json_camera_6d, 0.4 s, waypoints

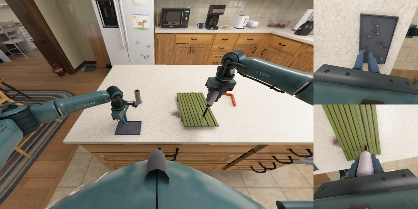R 292 -27 552, -1 70 72, 100 0 1, 33. L -195 99 633, 0 71 70, -16 69 -70, 14. Base. Head 0 45. Camera 553, 0 -71 -71
{"right": {"position": [0.292, -0.027, 0.552], "rotation": [-0.008, -0.716, 0.698, 1.000, 0.000, 0.011], "gripper": 0.033}, "left": {"position": [-0.195, 0.099, 0.633], "rotation": [0.988, 0.109, -0.113, -0.157, 0.694, -0.703], "gripper": 0.014}, "base": [0.000, 0.000, 0.000], "head": [0.001, 0.784]}

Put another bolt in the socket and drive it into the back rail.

{"right": {"position": [0.293, -0.022, 0.555], "rotation": [-0.005, -0.709, 0.705, 1.000, -0.004, 0.003], "gripper": 0.000}, "left": {"position": [-0.195, 0.106, 0.641], "rotation": [0.988, 0.102, -0.114, -0.153, 0.696, -0.701], "gripper": 0.008}, "base": [0.000, 0.000, 0.001], "head": [-0.001, 0.784]}
